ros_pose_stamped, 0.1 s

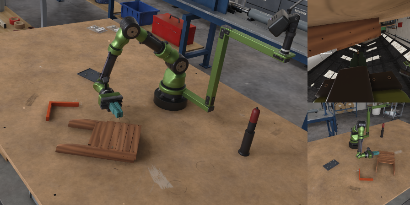R 372 81 854, 21 97 -6, -98 21 0, 6. Camera 1159 1131 1696, -59 -63 -51, -77 62 11
pose: {position: {x: 0.3724, y: 0.0815, z: 0.8544}, orientation: {x: -0.456, y: 0.567, z: 0.430, w: 0.535}}
gripper: {position: 0.0060}

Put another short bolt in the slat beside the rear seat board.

pose: {position: {x: 0.3733, y: 0.0855, z: 0.8443}, orientation: {x: -0.450, y: 0.568, z: 0.426, w: 0.541}}
gripper: {position: 0.0000}
